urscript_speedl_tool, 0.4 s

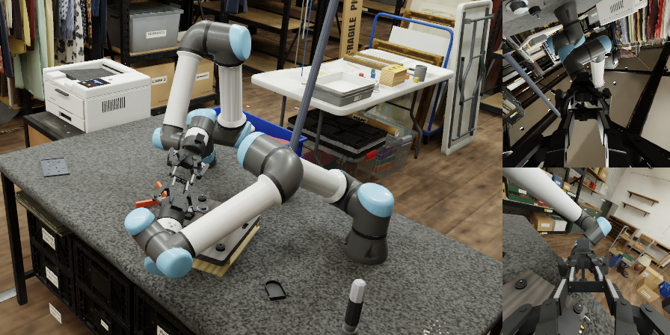R -142 785 1488, -14 32 -94, -93 -38 1, 52. L -147 799 1445, 7 -34 94, -93 -35 -6, 35. Camera 1032, 4 44 90, 100 -9 0

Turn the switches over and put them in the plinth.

speedl(in_tool([-0.001, -0.001, -0.008, 0.00, 0.00, 0.00]), a=5) # right
rq_move(128) # right
speedl(in_tool([0.000, -0.001, -0.012, 0.00, 0.00, 0.00]), a=5) # left
rq_move(148) # left
